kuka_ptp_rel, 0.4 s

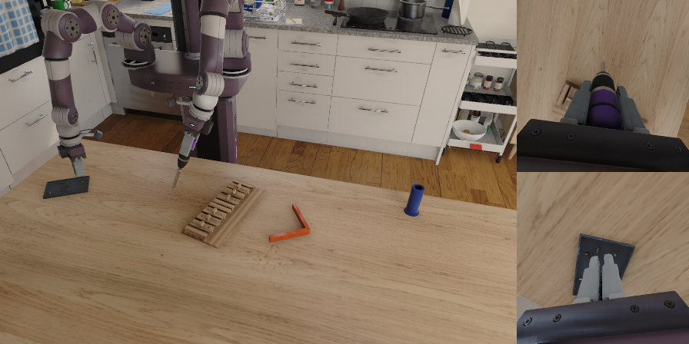R joints 13 53 23 94 -18 9 42, 428 -287 59, 3 -5 -100, 61 79 -3, 7. L joints 6 10 49 90 44 32 44, 438 147 225, 13 -36 -92, -99 0 -14, 36. Torso joints 778. Base. Camera 1396 602 876, -79 -19 -58, -23 97 0

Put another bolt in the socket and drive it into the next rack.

R: PTP_REL {A1 3.96, A2 3.08, A3 0.59, A4 -3.11, A5 -3.30, A6 -0.89, A7 -0.86}
R: GRIP(8.7)
L: PTP_REL {A1 -1.92, A2 5.35, A3 -10.00, A4 2.09, A5 -19.41, A6 -0.88, A7 31.03}
L: GRIP(25.6)
